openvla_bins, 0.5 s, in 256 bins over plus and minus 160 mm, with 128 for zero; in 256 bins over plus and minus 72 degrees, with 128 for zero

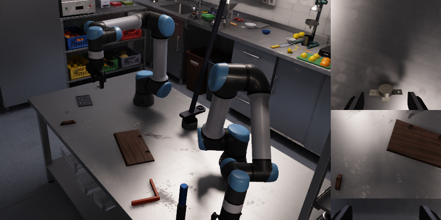R -360 -141 1766, -5 87 50, 62 42 -67, 85. L 234 508 1325, -13 91 38, -84 -31 45, 59. Camera 1892, 5 -87 -50

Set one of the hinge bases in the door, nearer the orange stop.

128 128 128 128 128 128 254 127 142 134 128 127 128 177
